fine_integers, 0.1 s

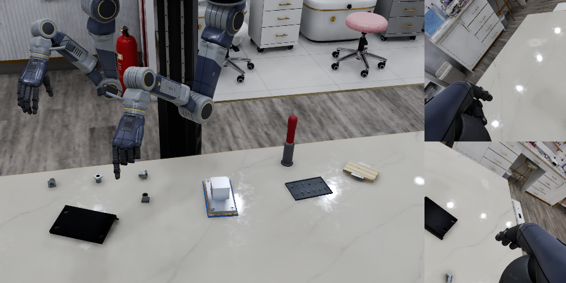R 302 -354 331, 0 0 -100, 100 0 0, 96, tips 15 -12 123, 21 106 124, 4 106 125, -13 107 122, -28 104 102. L 538 28 324, 0 0 -100, -100 0 0, 72, tips 15 12 123, 15 -105 124, 6 -44 76, -10 -39 70, -21 -38 63. Base. Camera 1545 485 1149, -81 -17 -57, -22 98 2
30170,-35375,33116,-22216,-22185,-32,9600,1497,-1195,12309,2111,10564,12424,396,10617,12530,-1254,10667,12163,-2815,10435,10223,53850,2831,32421,22182,-22188,-37,7192,1511,1231,12298,1504,-10540,12367,600,-4383,7600,-961,-3895,7007,-2099,-3829,6308,0,0,0

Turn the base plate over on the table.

30178,-35382,33111,-22212,-22181,-34,9600,1493,-1193,12310,2012,10563,12425,395,9966,12531,-1255,10416,12213,-2816,10434,10224,53861,2824,32418,22182,-22189,-47,7196,1501,1195,12310,1540,-10565,12420,615,-4385,7452,-969,-4012,6650,-2143,-3951,5937,3,-7,-1
